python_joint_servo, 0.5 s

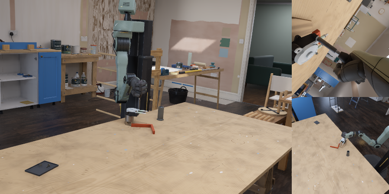R joints -54 5 126 4 -45 -92, 461 481 216, 94 34 -6, -34 94 -3, 0, tips 44 75 124, 27 47 79, 7 47 79, -13 44 72. Torso joints 505. Base. Camera 1903 1707 615, -77 -60 -22, -63 77 7
arm.servo_j([-0.944, 0.089, 2.201, 0.071, -0.791, -1.611])
arm.gripper.move(0.000)
arm.move_thumb(0.044, 0.075, 0.124)
arm.move_index(0.027, 0.047, 0.079)
arm.move_middle(0.007, 0.047, 0.079)
arm.move_ring(-0.013, 0.044, 0.072)
torso.move(0.505)
base.move(0.000, 0.000, 0.000)

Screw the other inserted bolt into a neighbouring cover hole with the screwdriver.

arm.servo_j([-0.944, 0.080, 2.193, 0.072, -0.774, -1.612])
arm.move_thumb(0.043, 0.078, 0.122)
arm.move_index(0.029, 0.055, 0.068)
arm.move_middle(0.006, 0.055, 0.072)
arm.move_ring(-0.014, 0.052, 0.065)
